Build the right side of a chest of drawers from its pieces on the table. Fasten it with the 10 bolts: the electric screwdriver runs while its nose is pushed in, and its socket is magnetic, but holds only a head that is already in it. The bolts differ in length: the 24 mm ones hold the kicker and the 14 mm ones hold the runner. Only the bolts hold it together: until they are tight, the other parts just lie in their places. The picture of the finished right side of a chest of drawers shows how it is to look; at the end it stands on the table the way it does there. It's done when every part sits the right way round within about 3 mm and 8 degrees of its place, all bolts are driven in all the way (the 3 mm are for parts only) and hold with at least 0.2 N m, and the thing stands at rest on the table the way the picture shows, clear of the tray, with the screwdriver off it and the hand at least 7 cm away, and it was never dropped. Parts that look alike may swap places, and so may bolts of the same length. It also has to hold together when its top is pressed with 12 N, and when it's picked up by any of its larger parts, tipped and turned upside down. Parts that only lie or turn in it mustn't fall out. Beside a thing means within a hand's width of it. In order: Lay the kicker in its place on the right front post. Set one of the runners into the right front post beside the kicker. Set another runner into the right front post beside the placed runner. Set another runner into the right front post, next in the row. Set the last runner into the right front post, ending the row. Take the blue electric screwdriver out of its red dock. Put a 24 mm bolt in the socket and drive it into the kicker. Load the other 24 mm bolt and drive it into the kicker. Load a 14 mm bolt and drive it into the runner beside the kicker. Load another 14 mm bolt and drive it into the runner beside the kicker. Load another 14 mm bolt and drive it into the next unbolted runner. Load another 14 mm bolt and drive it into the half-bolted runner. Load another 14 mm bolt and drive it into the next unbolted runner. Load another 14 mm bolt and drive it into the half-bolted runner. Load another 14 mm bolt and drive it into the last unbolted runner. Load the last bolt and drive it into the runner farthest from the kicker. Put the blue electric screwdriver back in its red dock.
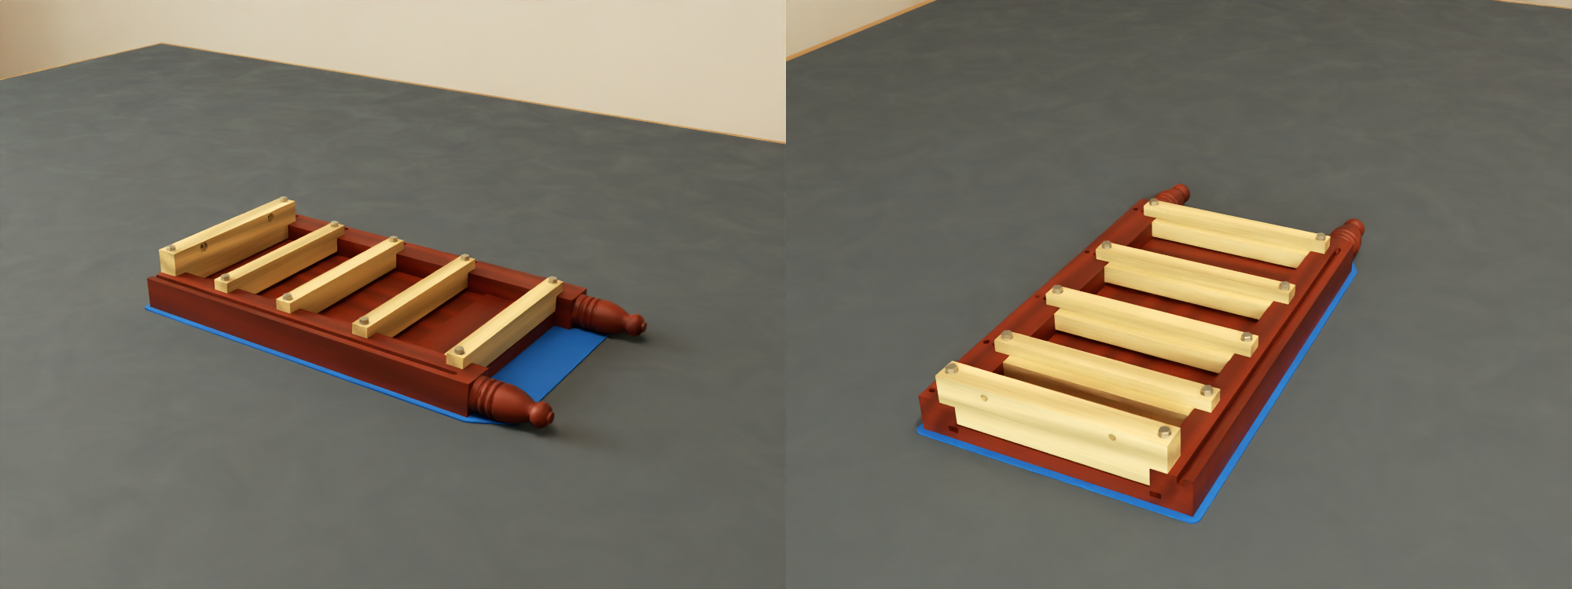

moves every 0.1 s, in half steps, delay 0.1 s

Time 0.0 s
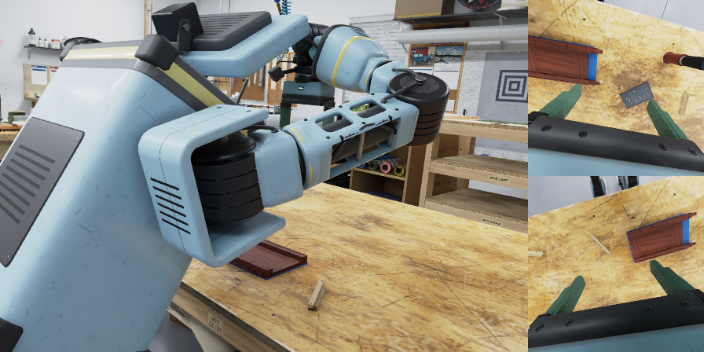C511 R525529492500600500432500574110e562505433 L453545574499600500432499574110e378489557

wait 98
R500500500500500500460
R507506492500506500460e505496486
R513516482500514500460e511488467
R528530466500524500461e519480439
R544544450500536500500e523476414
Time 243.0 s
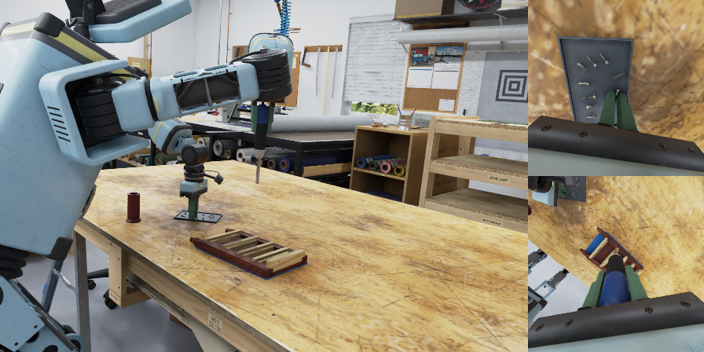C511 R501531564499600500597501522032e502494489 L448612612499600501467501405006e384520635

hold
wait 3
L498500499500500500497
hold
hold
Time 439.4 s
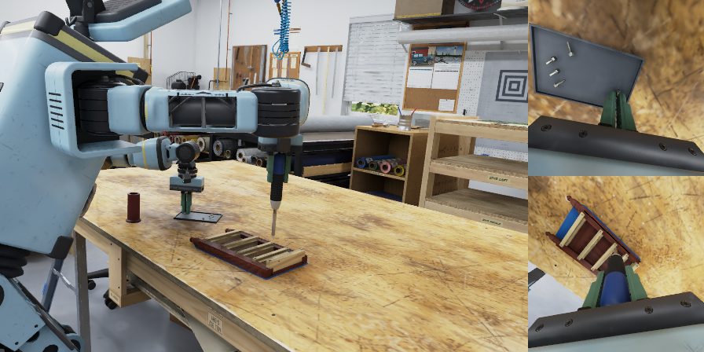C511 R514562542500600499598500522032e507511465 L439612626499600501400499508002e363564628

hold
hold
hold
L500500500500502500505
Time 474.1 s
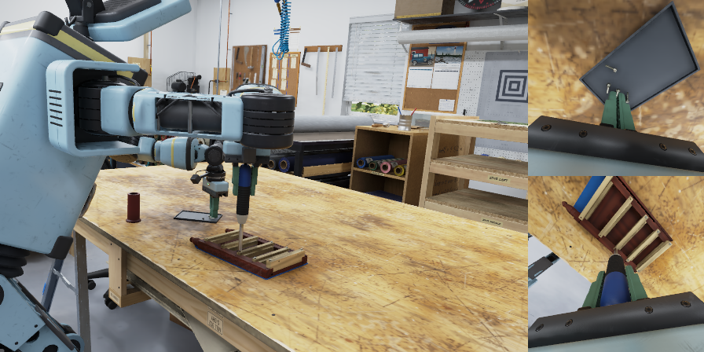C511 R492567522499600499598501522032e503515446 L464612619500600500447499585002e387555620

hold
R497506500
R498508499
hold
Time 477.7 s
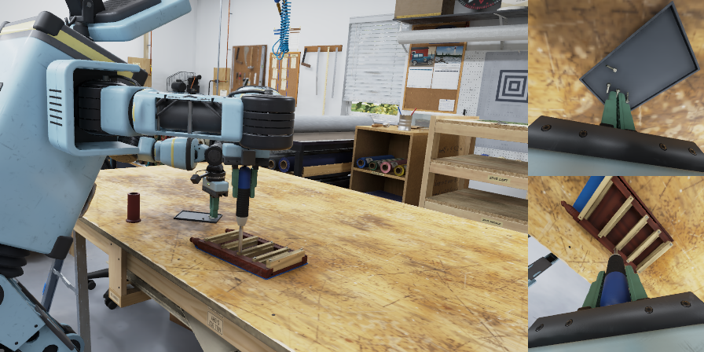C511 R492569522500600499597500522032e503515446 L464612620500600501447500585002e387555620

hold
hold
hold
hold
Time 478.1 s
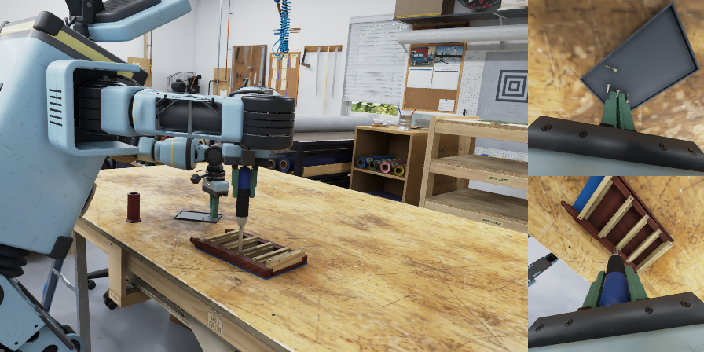C511 R492569522500600499598500522032e503515446 L464612620500600501447500585002e387555620

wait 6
Re482684524
hold
hold
hold
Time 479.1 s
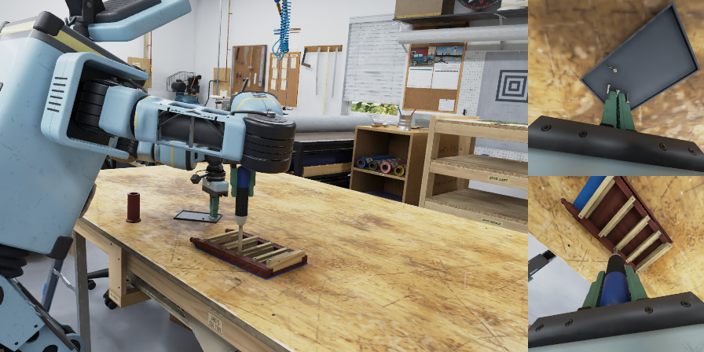C511 R492569523501600497597499525032e503531450 L464612620500600501447499585002e387555620

hold
hold
hold
hold
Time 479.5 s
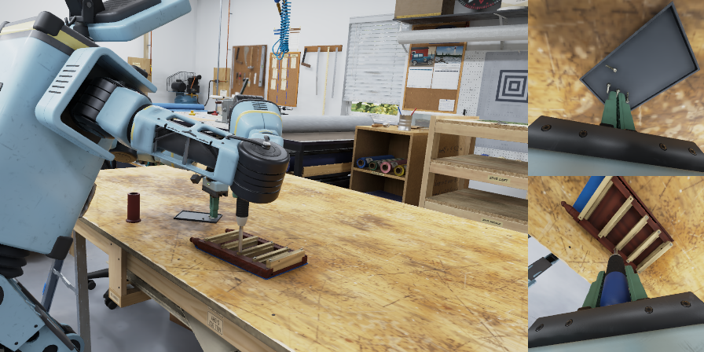C511 R492569522500600500598500522032e501538449 L464612620500600501447500585002e387555620

hold
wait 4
L500496500
R500506500e501494496 L500488500
R500502500 L500480497501506498500
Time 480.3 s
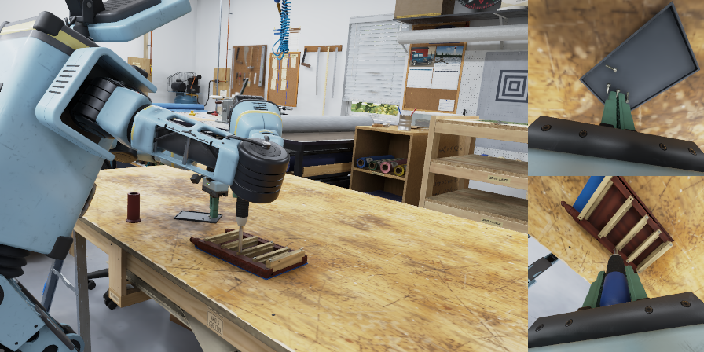C511 R492569522500600500598500522032e501537449 L464612619500600501447499585002e387554620

R501500498e501486496 L504472493502518494500
R501496498 L505472488505534486500
R501488498e504482498 L506474484510552477500
R503484503 L504482480514566475500
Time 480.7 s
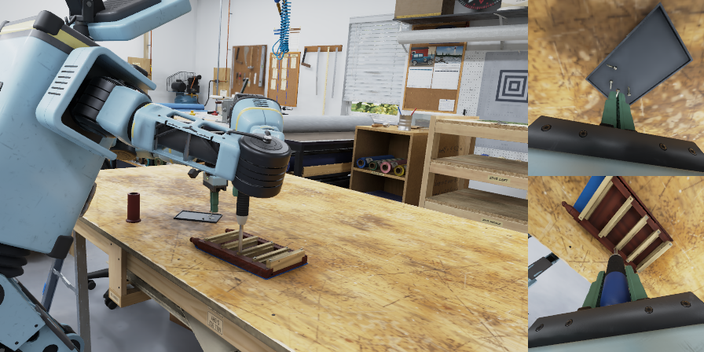C511 R492568522499600500598501522032e502534448 L465606618508600503465500594002e382554624

R506478508e508480509 L504480477520572475500
R514480518e508478515 L506482476525572474500
R526484525e510478519 L507484477528570474500
R535488533e510476525 L509482478532568475500
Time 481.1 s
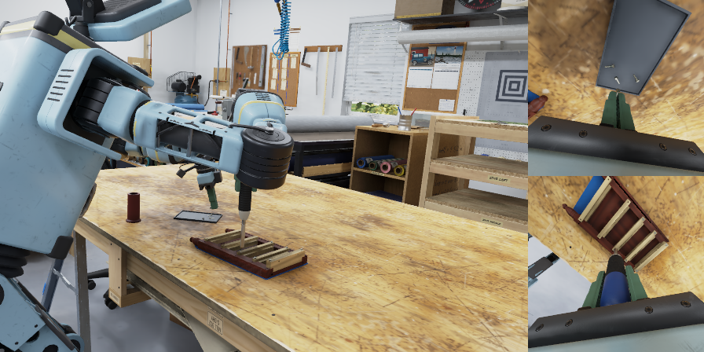C511 R495564524500600499598500522032e504530452 L466602612531595509518485597002e374554630

R541492538e510476531 L507482477537568476500
R544492541 L506478478541566478500
R541494541 L503482479543562479500
R539496540e506492535 L506478478547560480500
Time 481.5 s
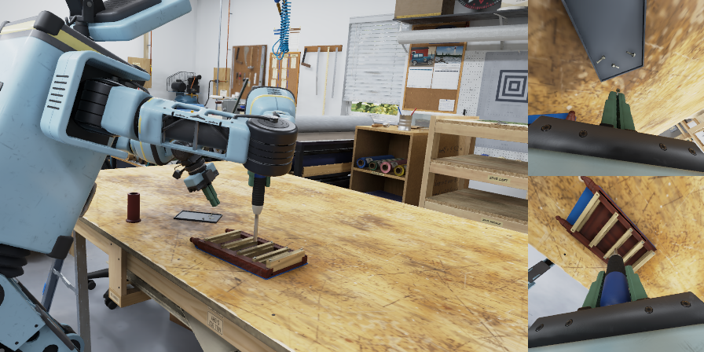C511 R504563533499600499598501522032e506527460 L468597607553584513557454568002e368552634

R535500536e506482529 L506478476551558481500
R529502531 L507478474557554481500
R523502523 L507478474558550479500
R517506515 L504480474561548482500e499484507
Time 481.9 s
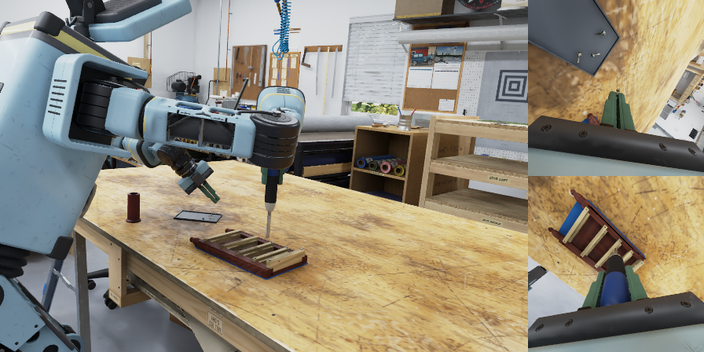C511 R511563540499600499598501522032e507525466 L469592602571568517566427515002e366549636

R511504509 L504478477564544485500
R505502507 L504476480567540484500
L503478476568538483500
L503476476570532484500
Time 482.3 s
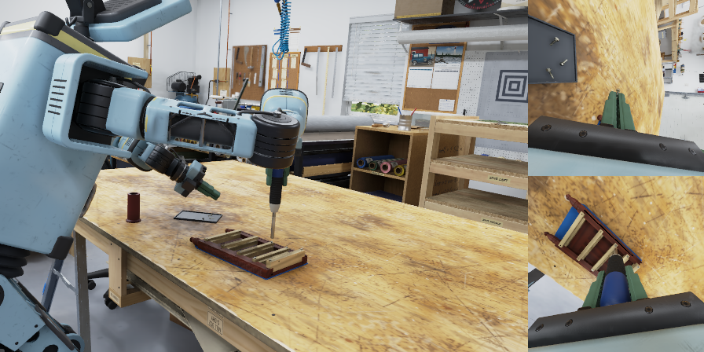C511 R514564542500600499598501522032e507525467 L470587597586548520551426456002e367546637

L503476476573528484500
L503476476574524485500e527488494
L501476477577520485500
L504476480573514487500
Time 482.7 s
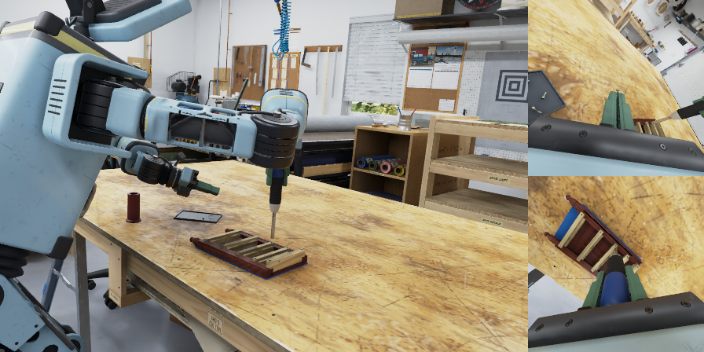C511 R513564542500600499598500522032e507525467 L470582591594524522530459414002e372544635

L509478484563510489500
L518480489545506491500
L528482498524502494500
L529488507508500499500
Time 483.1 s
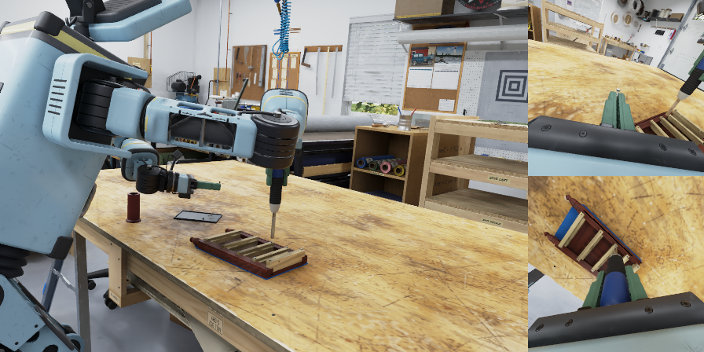C511 R513564542500600499598500522032e507525467 L473577588597507522522496403002e378543633

L522492506e514484496
L513494503
hold
hold
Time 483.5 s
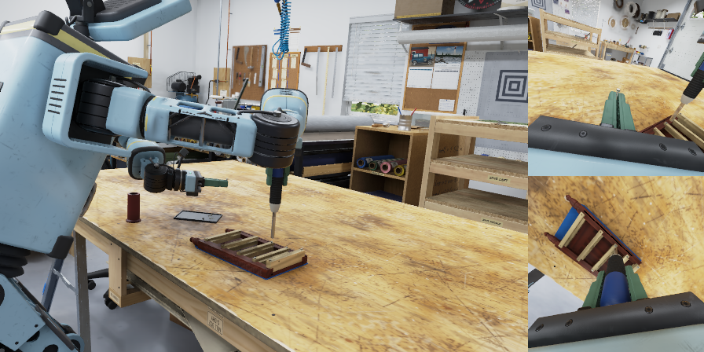C511 R513564542500600499598500522032e506525467 L478575589597507522522498403002e380541632

hold
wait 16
R499500504
R499502507
R501504508
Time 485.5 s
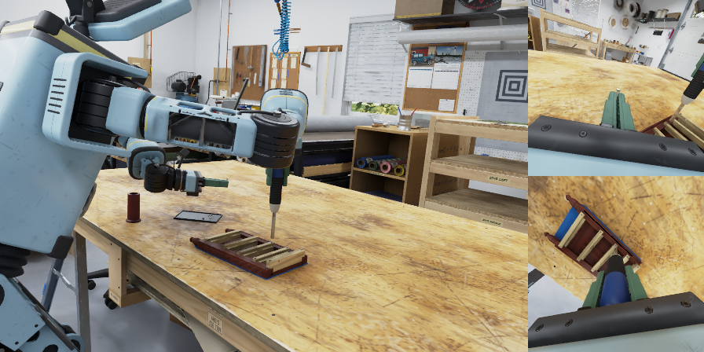C511 R513565543500600499598500522032e507525468 L477575589597507522522498403002e380541632

R501506508
hold
R499500502
hold
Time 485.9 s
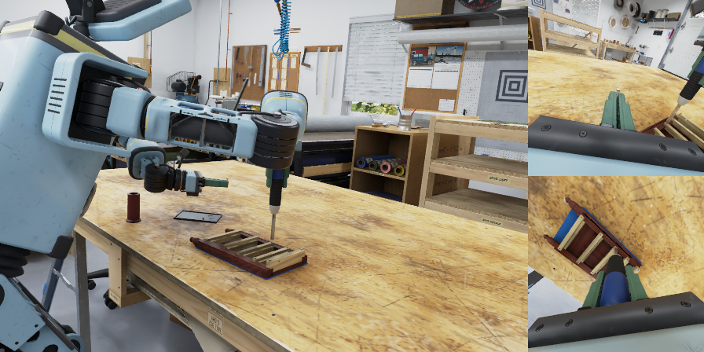C511 R513566544500600499598500522032e506526469 L477575589597507522522498403002e380541632

hold
hold
hold
hold
hold
hold
hold
hold
R499498502
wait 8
R498502499
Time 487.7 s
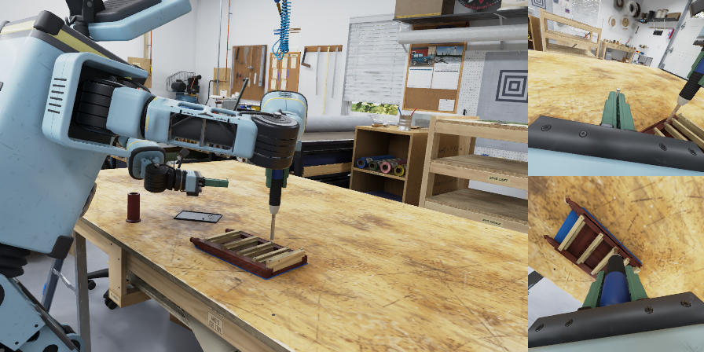C511 R513566544500600499598500522032e506526469 L477575589597507522522498403002e380541632

R498508499
R500512500
R500510500
R500512500
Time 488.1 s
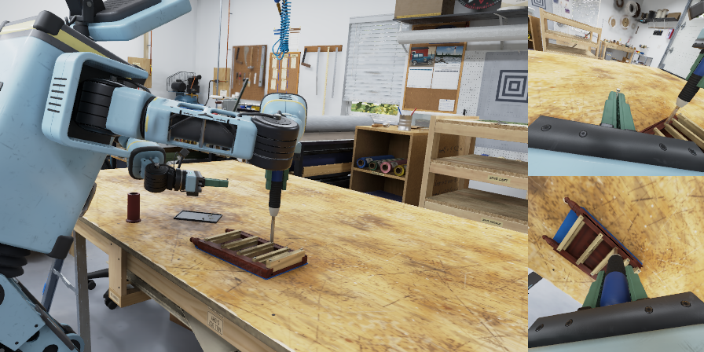C511 R513568544500600500598500522032e506526469 L477575589597507522522498403002e380541632

hold
R500506500
R500508500
hold
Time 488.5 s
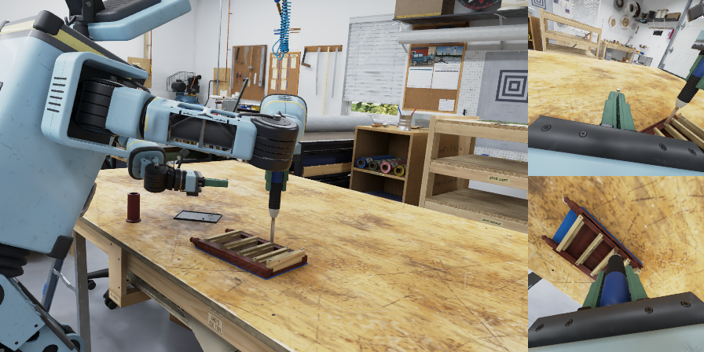C511 R513568544500600499597500522032e506527469 L477575589597507522522498403002e380541632

R500508500
R500508500
R500510500
hold
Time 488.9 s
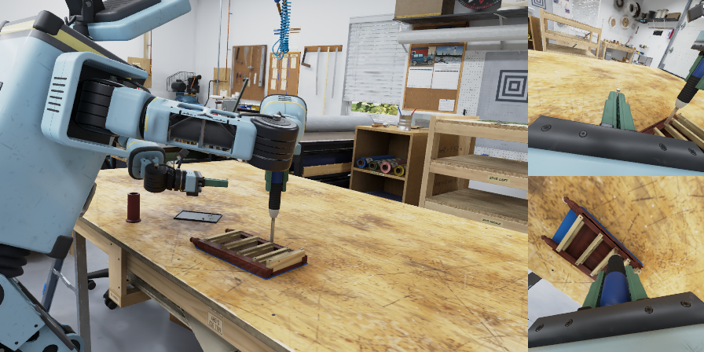C511 R513569544500600499598500522032e506527469 L477575589597507522522498403002e380541632

hold
hold
R500510500
hold
hold
hold
R500510500
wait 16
Re492548506
hold
R501512498
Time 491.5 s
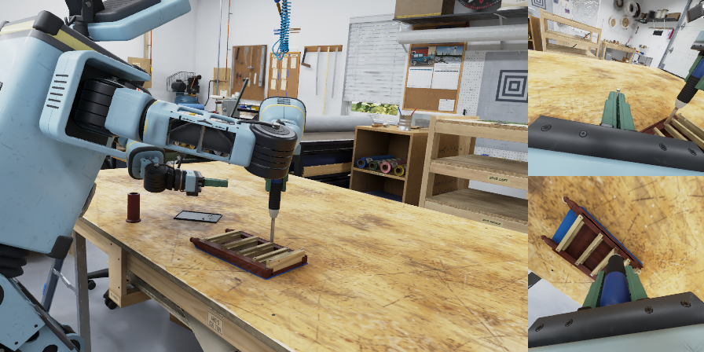C511 R513569544500600499597500522032e505533470 L477576589597507522522498403002e380541632

hold
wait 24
R500508500
R500504500e501490496
R500494500
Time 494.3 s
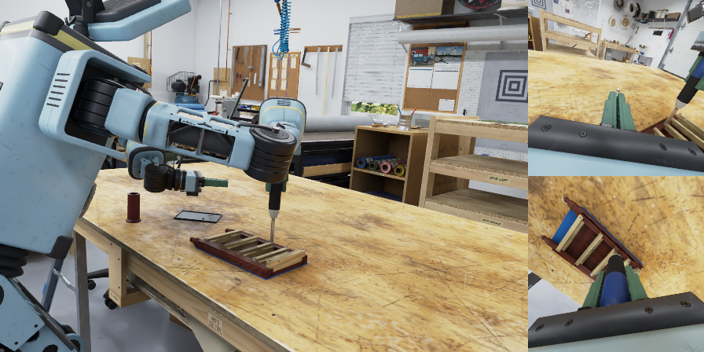C511 R513569544500600500597500522032e506531470 L477575589597507522522498403002e380541632

R499486502e504480498
R492474509e506470505
R483456520e505458518 L500498500
R470450537e505450534
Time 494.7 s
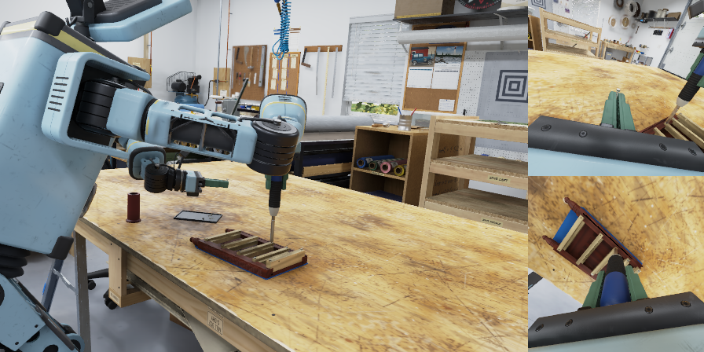C511 R512565545500600499598500522032e507525471 L478575589597507522522498403002e380541632

R458452551e502456549
R454452558e498454557
R453450560e493452560
R449452561e488448562
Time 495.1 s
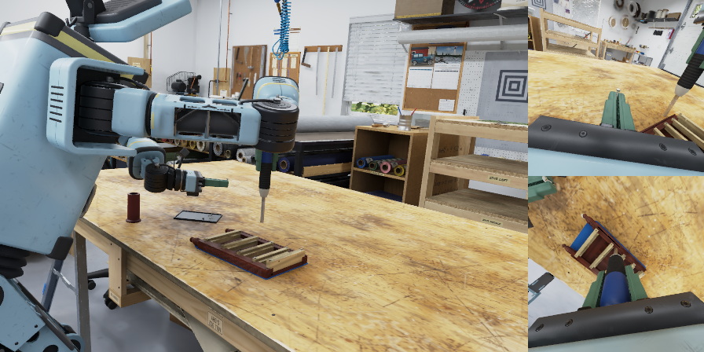C511 R503554557500600499598500522032e506515484 L478575589597507522522498403002e380541633

R447452563
R448452559e480452562
R448448559503500500500e475444558
R449448561
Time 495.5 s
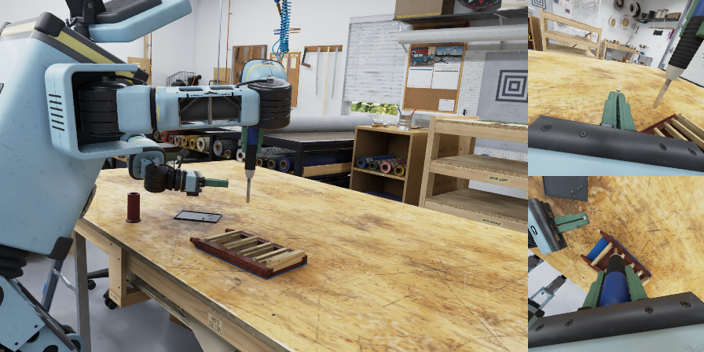C511 R492544570500600499598501522032e502504498 L478575589597507522522498403002e380541633

R447452563e464456565
R453458557e461452556
R461466548 Le500498500
R475482531e478482531
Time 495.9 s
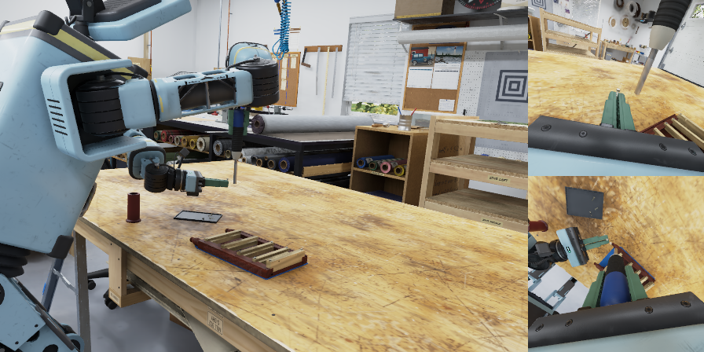C511 R481533584500600500598500522032e494495511 L478574589597506522522498403002e380539632

R488502514
hold
hold
hold
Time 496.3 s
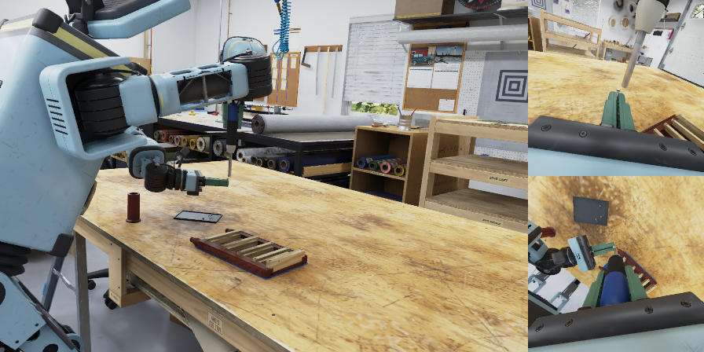C511 R479533587500600500598500522032e493494513 L477576589597507522522498403002e380540632

hold
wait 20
R499498502
R495498506
R492498509
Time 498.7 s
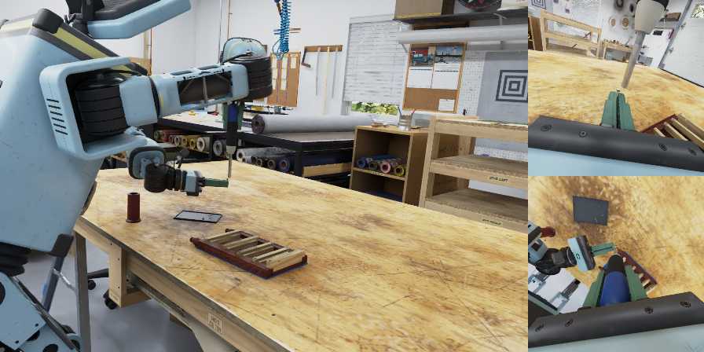C511 R478533587500600500598500522032e493494513 L478575589597507522522498403002e380540632

R492498509
R495500506
hold
R498498499
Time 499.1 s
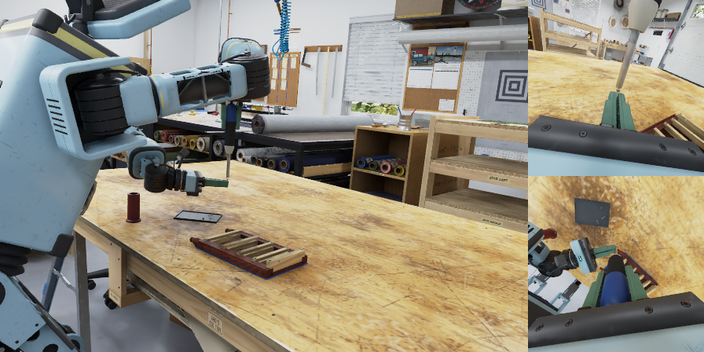C511 R477533589500600500598500522032e492494515 L478575589597507522522498403002e380540632

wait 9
R500498500
hold
hold
R500498500
hold
hold
R500498500
hold
hold
hold
hold
